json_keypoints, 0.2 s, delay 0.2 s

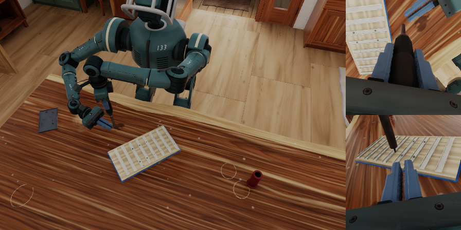R 433 -110 84, 17 97 -17, 99 -17 1, 5. L 430 -84 265, 1 0 -100, -87 -50 -1, 28. Base. Camera 978 407 1072, -57 -20 -80, -32 95 -1
{"right": {"points": [412.8, -226.9, 104.5, 420.2, -108.2, 84.1, 445.1, -112.5, 84.2]}, "left": {"points": [428.0, -84.3, 385.3, 408.8, -96.1, 265.0, 450.7, -71.8, 265.7]}, "base": [0.0, 0.0, 0.000]}

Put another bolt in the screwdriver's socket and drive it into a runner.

{"right": {"points": [412.6, -226.7, 104.2, 419.0, -107.8, 83.5, 446.2, -112.5, 83.6]}, "left": {"points": [422.2, 6.0, 353.7, 414.4, 1.0, 233.6, 431.7, 11.0, 233.7]}, "base": [0.0, -0.1, 0.000]}
